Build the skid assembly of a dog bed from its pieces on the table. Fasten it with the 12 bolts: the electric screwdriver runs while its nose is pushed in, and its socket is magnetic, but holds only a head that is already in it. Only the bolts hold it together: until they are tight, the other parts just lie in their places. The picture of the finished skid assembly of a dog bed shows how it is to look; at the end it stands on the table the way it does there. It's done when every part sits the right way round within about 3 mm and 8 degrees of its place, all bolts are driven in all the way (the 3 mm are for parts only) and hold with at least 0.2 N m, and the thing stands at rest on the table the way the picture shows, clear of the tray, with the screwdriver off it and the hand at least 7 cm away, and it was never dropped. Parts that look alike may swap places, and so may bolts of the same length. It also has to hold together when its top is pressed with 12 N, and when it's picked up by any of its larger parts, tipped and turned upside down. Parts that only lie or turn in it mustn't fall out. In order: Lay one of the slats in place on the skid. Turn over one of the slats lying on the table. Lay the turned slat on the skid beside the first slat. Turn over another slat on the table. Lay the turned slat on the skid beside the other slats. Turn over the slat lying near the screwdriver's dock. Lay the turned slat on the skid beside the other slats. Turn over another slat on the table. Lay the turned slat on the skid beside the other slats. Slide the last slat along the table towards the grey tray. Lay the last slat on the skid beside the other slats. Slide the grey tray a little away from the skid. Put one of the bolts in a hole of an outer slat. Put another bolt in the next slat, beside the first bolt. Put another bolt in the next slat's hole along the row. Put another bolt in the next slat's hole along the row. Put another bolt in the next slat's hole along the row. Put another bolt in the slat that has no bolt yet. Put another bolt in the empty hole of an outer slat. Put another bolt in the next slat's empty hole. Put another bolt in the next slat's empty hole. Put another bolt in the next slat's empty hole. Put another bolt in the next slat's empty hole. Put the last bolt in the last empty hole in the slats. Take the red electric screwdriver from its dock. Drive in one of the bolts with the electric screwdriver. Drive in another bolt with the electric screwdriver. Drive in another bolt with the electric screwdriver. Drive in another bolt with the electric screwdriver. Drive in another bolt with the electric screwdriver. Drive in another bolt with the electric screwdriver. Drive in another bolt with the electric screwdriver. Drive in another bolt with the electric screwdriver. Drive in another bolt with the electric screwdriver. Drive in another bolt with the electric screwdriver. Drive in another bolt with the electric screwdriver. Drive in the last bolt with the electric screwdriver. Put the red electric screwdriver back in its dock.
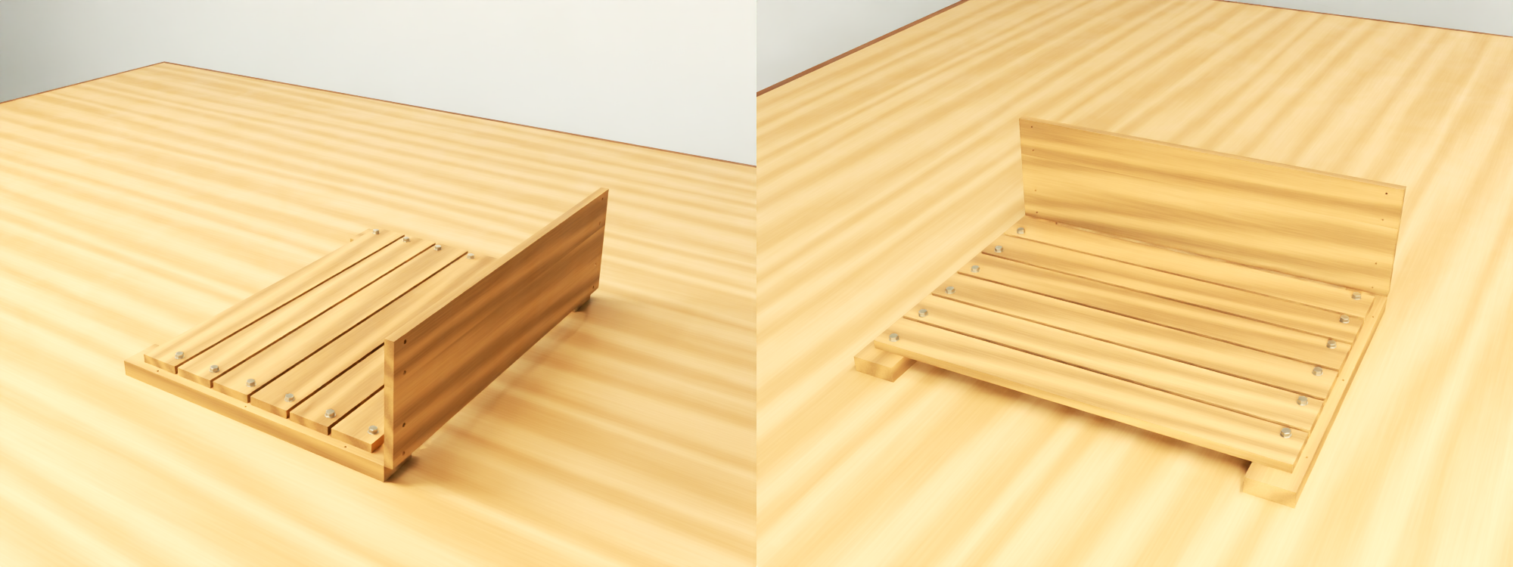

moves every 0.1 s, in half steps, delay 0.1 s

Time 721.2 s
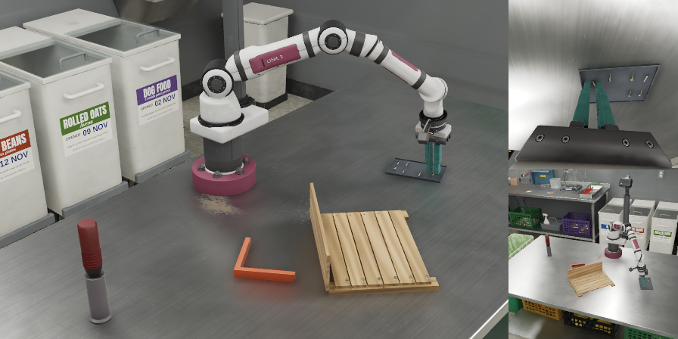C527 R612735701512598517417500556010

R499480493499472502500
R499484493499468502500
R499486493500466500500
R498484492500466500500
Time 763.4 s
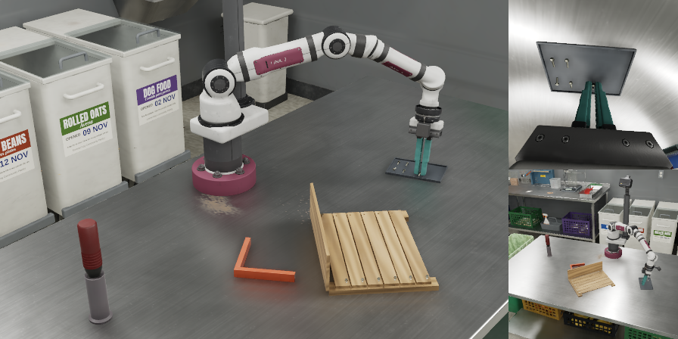C527 R603738700490598481590501457006

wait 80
R498498499
R498482499500498500500
R498468496499496502500
R490472490498486508500
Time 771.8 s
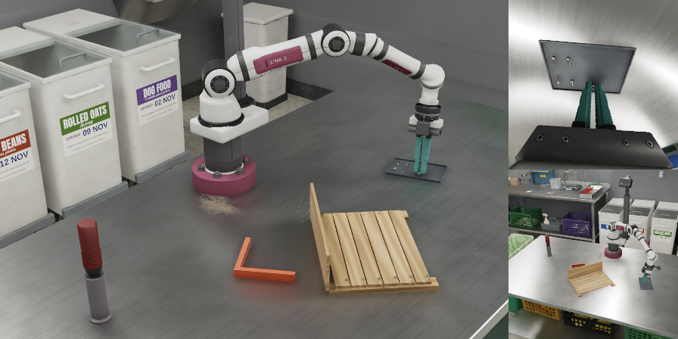C527 R603736700491598481591500458006

R481486480497476514500
R477492476497470517500
R475496475496468519500
R473496475496468519500
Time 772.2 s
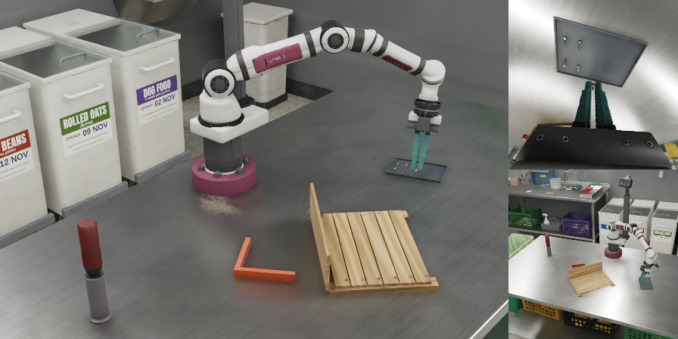C527 R600733696485596477596509474006

R474496474497466521500
R474496474497466521500
R474498474499468522500
R474498474499470522500
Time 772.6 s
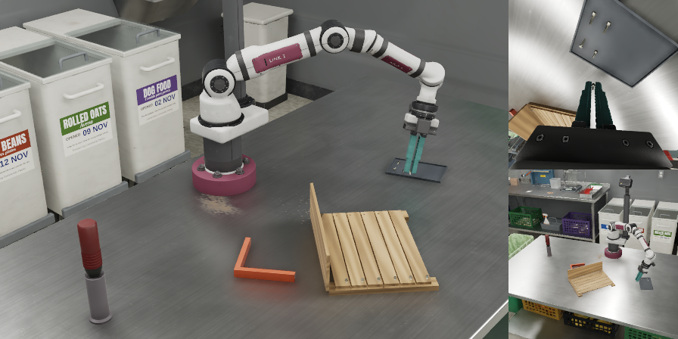C527 R594732690478593471597522498006

R474496474499470522500
R471496474501470523500
R472496473502470524500
R474496474502470524500
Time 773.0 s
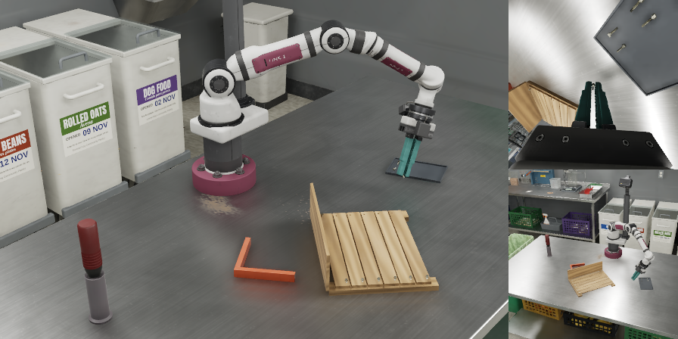C527 R589732685470589466591537520006

R474496474502470524500
R474496474504472525500
R474496474504472525500
R473496475506472526500
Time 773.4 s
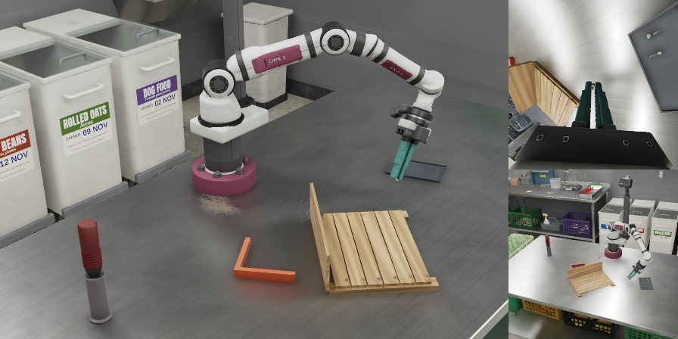C527 R584731680463585462576551539006

R471496474506472526500
R472496473506474526500
R474494474508474527500
R474494474508476530500
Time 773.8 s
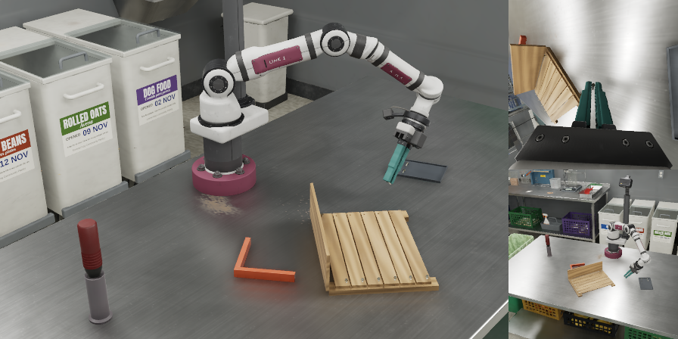C527 R578730674456579458556561555006

R474496474509476528500
R474496474509476528500
R472494473509476528500
R471494474511478529500
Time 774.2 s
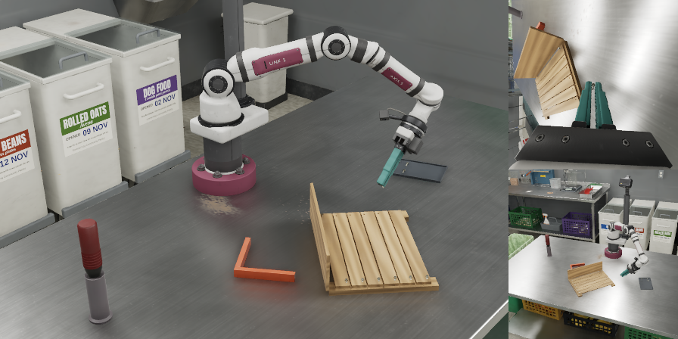C527 R572729669448572455532566568006

R473496475513480530500
R474496474513480530500
R472494473514480528500
R472494473515482529500
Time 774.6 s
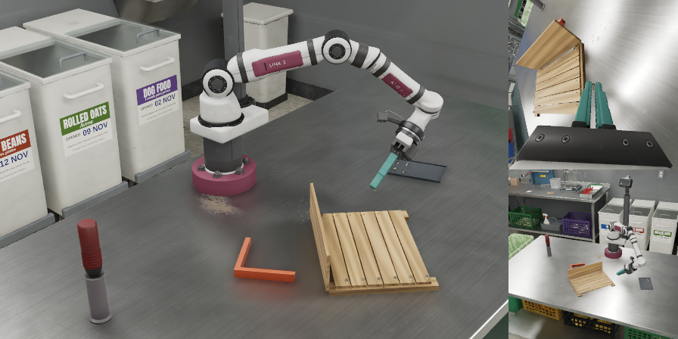C527 R566729663441565453507563578006

R473494475515482529500
R472494473515482529500
R472494473517484530500
R471494474519486531500
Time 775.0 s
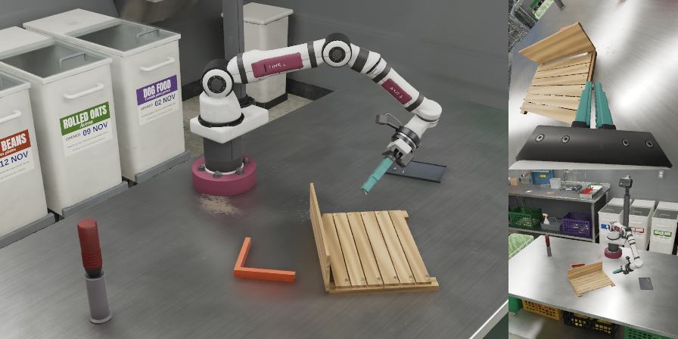C527 R560727658434558452484552584006

R471494474519486531500
R471494474520486530500
R474494474520488530500
R472496473520490530500
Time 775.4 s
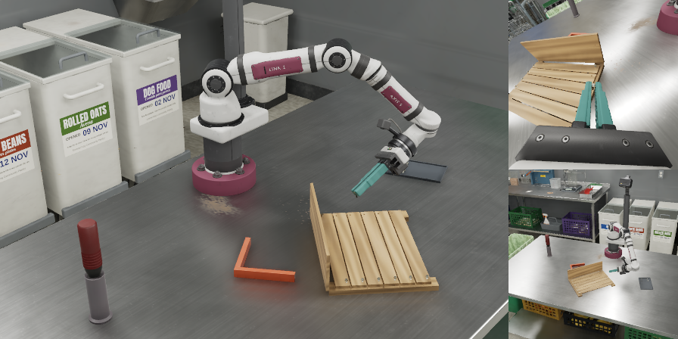C527 R553726653427550453466533588006

R471496474521490528500
R470496476523490529500
R472500477522492526500
R473510478518494522500
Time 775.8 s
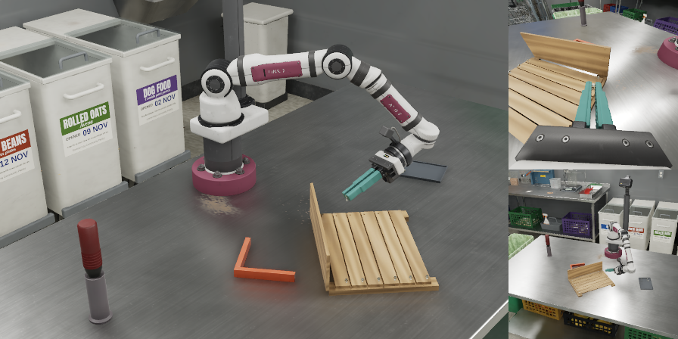C527 R547725648421541455455510589006

R476520482513496514500
R479524488
R486522492
R493514496
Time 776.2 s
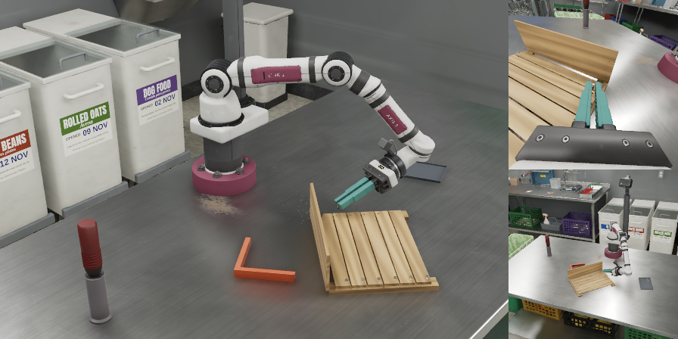C527 R542729644418538457453500588006

hold
hold
hold
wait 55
R499504502
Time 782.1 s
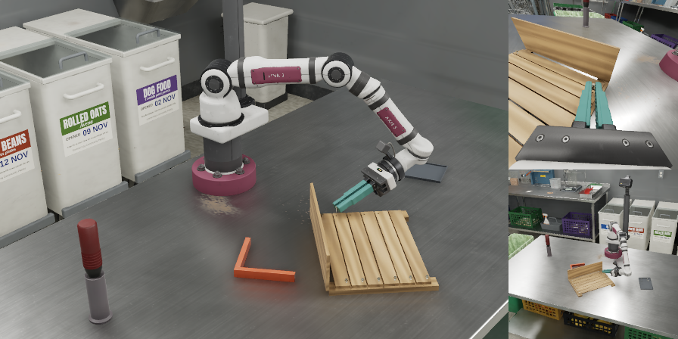C527 R542730644418538457453500588006

R499508502498500499500
R499510502
R500508500498500499500
R500506500
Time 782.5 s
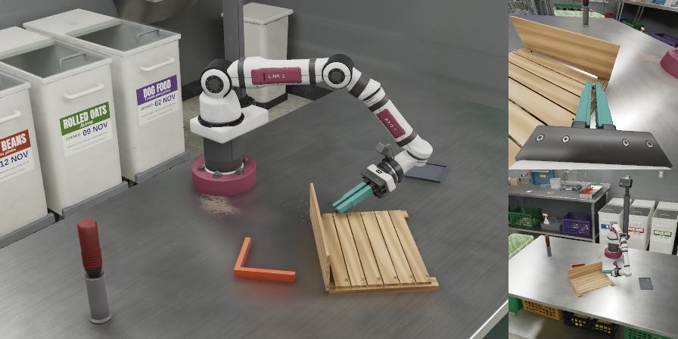C527 R541732644418538456453501588006

R500504500
R500504500
R500506500
R500506500
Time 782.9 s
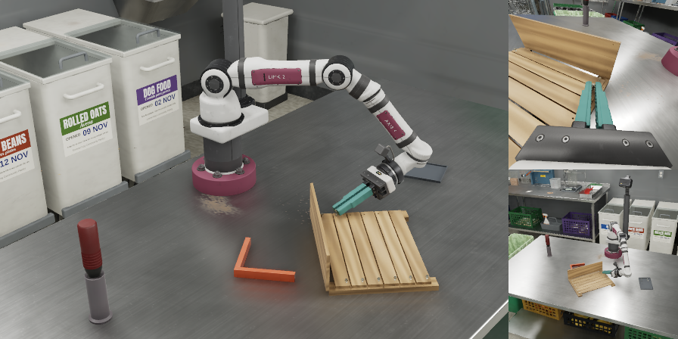C527 R541733644418538456453501588006

R500504500
hold
hold
hold
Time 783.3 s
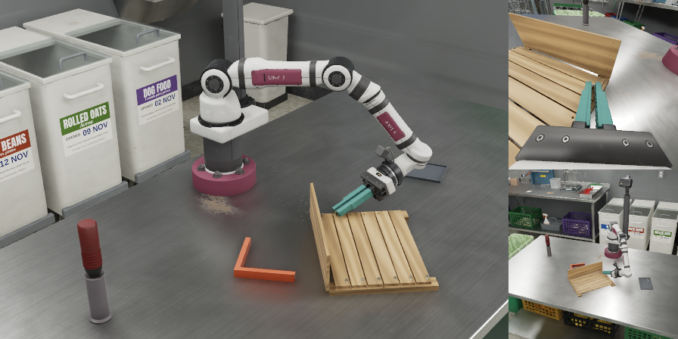C527 R541734644418538456453501588006

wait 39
R500502500500500500514
R500500500500500500504
R502496501
R510482506
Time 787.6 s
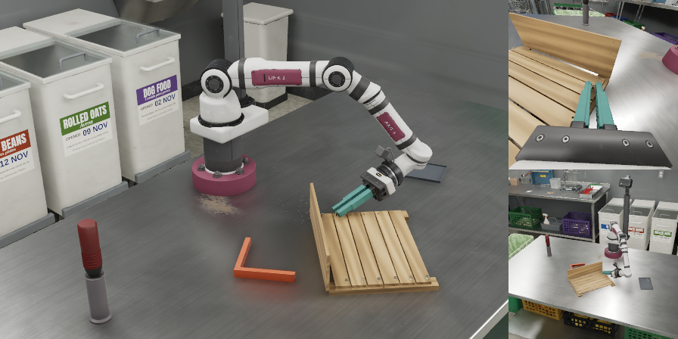C527 R541734644418538456453501588016

R518470513498500496500
R523474520488502489500
R526484526480506479500
R527494529475508475500
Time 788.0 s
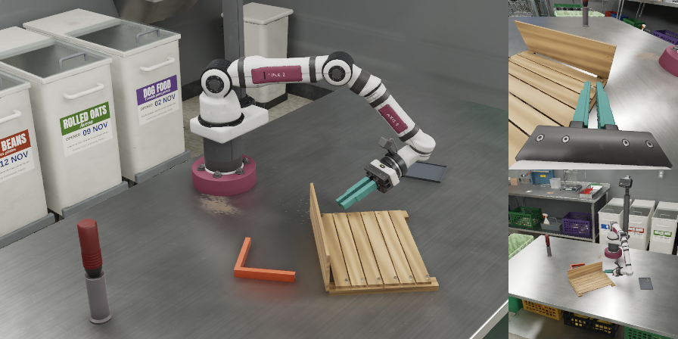C527 R545729647420539455454506588010

R527496529475508472500
R526498531475510472500
R526498531476510470500
R526500531476512470500
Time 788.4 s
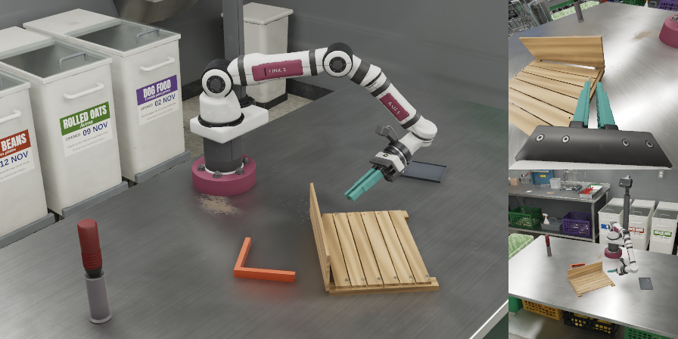C527 R551728653425546452462531587010

R524502530478512469500
R524502530480514470500
R524500530480514470500
R526500531481516469500
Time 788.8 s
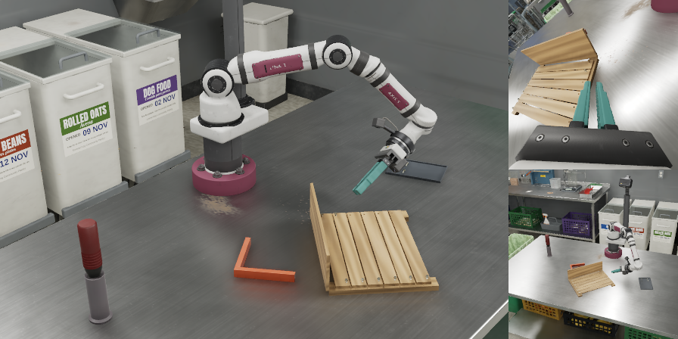C527 R556728659432553450479552583010

R525500533483516470500
R523500532483516470500
R522500531483518470500
R524500530486520469500
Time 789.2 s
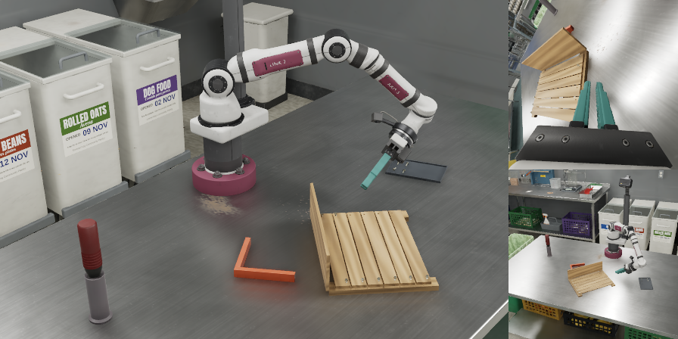C527 R562728665439560449501565576010

R526500531487520470500
R524500530487520470500
R523502532487520470500
R523500532487522470500
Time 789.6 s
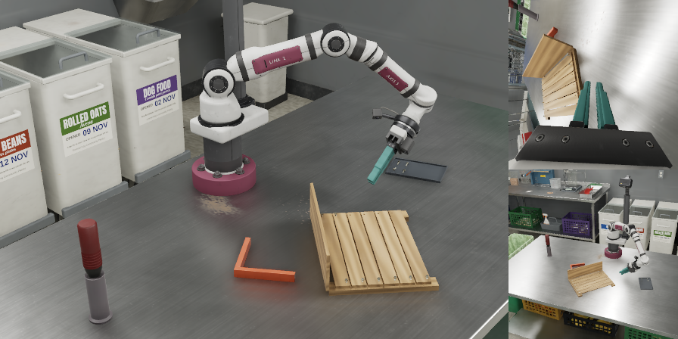C527 R567728672445567450526570566010

R524500530489524471500
R524502530492524470500
R524502530492524470500
R523500532492524470500
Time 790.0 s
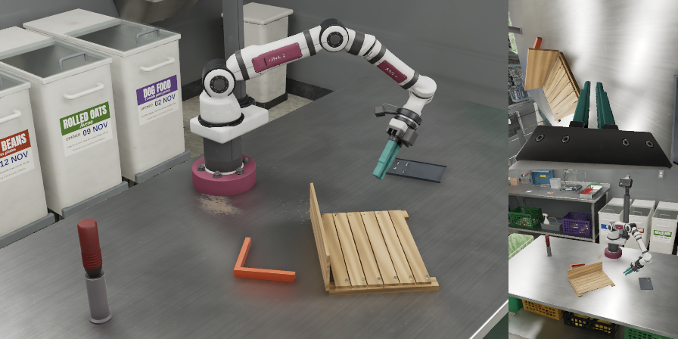C527 R572728678452574453551567553010

R523500532492526470500
R524500530492526473500
R524500530494528474500
R522500531495528472500
